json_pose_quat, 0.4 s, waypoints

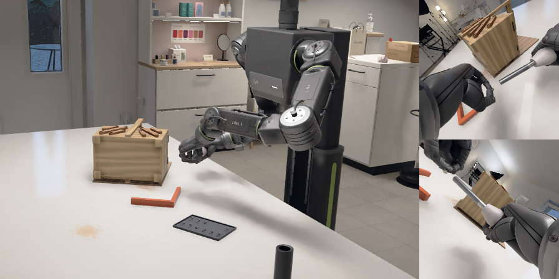R 317 -108 64, 44 -24 -87, 75 -43 50, 0, tips 14 41 101, 19 46 104, 4 30 99, -11 40 103, -23 39 90. L 398 6 95, -15 -16 -97, -73 69 0, 0, tips 14 -35 90, 16 -45 92, 6 -38 52, -9 -37 47, -19 -35 43. Base. Camera 1152 1484 622, -47 -84 -26, -88 48 4
{"right": {"position": [0.317, -0.108, 0.064], "rotation": [0.220, 0.835, 0.487, 0.135], "gripper": 0.000, "thumb": [0.014, 0.041, 0.101], "index": [0.019, 0.046, 0.104], "middle": [0.004, 0.030, 0.099], "ring": [-0.011, 0.040, 0.103], "little": [-0.023, 0.039, 0.090]}, "left": {"position": [0.398, 0.006, 0.095], "rotation": [0.103, 0.393, -0.913, 0.044], "gripper": 0.000, "thumb": [0.014, -0.035, 0.090], "index": [0.016, -0.045, 0.092], "middle": [0.006, -0.038, 0.052], "ring": [-0.009, -0.037, 0.047], "little": [-0.019, -0.035, 0.043]}, "base": [0.000, 0.000, 0.000]}

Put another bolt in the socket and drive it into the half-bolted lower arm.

{"right": {"position": [0.319, -0.104, 0.065], "rotation": [0.222, 0.832, 0.491, 0.134], "thumb": [0.018, 0.055, 0.095], "index": [0.017, 0.033, 0.098], "ring": [-0.011, 0.041, 0.103], "little": [-0.023, 0.038, 0.091]}, "left": {"thumb": [0.020, -0.052, 0.078], "index": [0.020, -0.029, 0.079], "middle": [0.006, -0.037, 0.053], "ring": [-0.008, -0.036, 0.047], "little": [-0.018, -0.035, 0.043]}}
